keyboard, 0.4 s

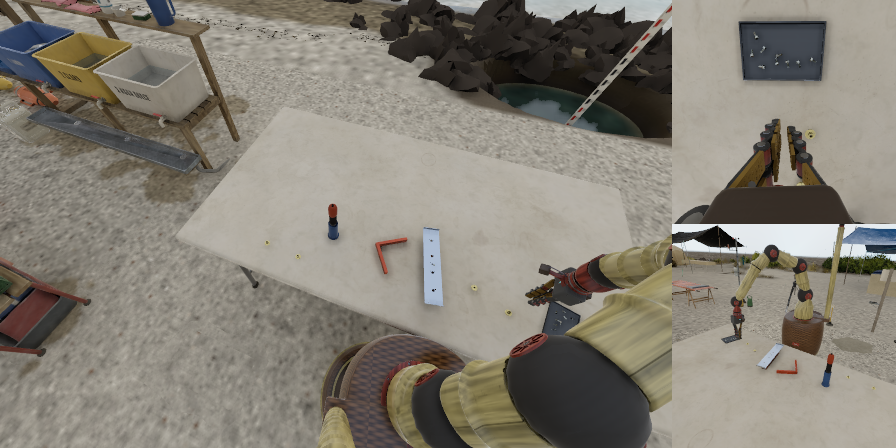R 667 861 238, 0 100 3, -54 3 -84, 10. Base. Camera 935, 0 85 53, 100 0 0

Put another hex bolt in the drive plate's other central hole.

> d37 f3 s15 e16 j1
